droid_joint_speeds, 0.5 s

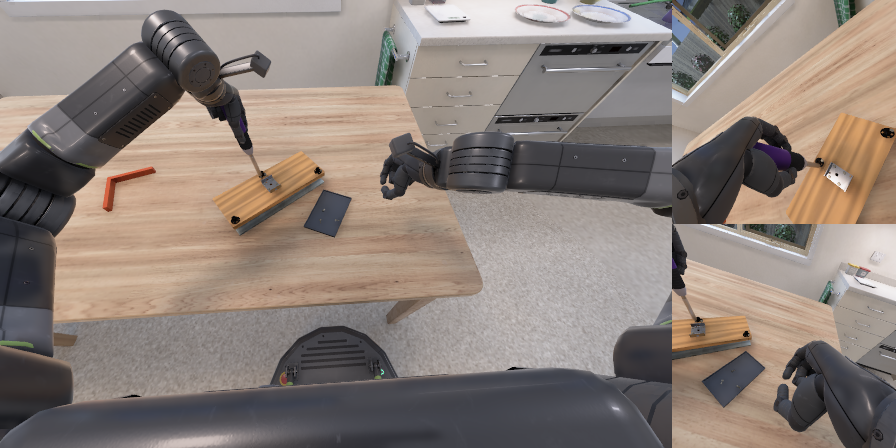R joints 100 58 -99 133 50 -62 99, 437 -129 172, 5 38 -93, 100 -8 2, 1, tips 17 35 106, 18 59 107, 7 43 74, -10 40 66, -21 39 60. L joints 85 37 -66 94 52 -91 57, 591 192 215, -3 1 -100, -99 -17 3, 23, tips 16 -28 123, 23 -66 125, 6 -67 124, -10 -43 56, -22 -42 51. Torso joints 243. Base. Head -3 53. Camera 109 -5 557, 53 -4 -85, -6 -100 0

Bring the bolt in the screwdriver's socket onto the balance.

[0.00, 0.00, 0.00, 0.00, 0.00, 0.00, 0.00, 0.99, 0.000, 0.000, 0.000, 0.000, 0.000, 0.000, 0.000, 0.000, 0.000, 0.000, 0.000, 0.000, 0.000, 0.000, 0.000, -0.01, 0.00, 0.00, 0.00, -0.01, 0.00, 0.00, 0.91, 0.000, 0.000, 0.000, 0.000, 0.000, 0.000, 0.000, 0.000, 0.000, 0.000, 0.000, 0.000, 0.000, 0.000, 0.000, 0.000, 0.000, 0.000, 0.000, 0.00, 0.00]
